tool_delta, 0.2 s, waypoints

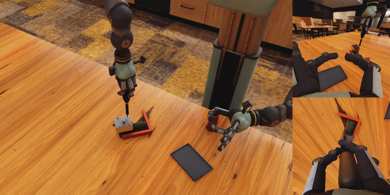R -85 707 794, -2 100 2, 59 2 -81, 25, tips 0 -9 144, 23 2 146, 0 34 146, -23 -1 145. L 232 733 647, -99 0 -12, -12 0 99, 15, tips 0 18 129, 23 -103 129, 0 -15 131, -23 -102 129. Base. Camera 1679, 0 69 73, 100 0 0

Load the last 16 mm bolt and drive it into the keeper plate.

R500500503500500500485t500519489i500499500m500473492r500500500 L500500500500500500501t500500500i500499500m500500500r500500500 B500500500
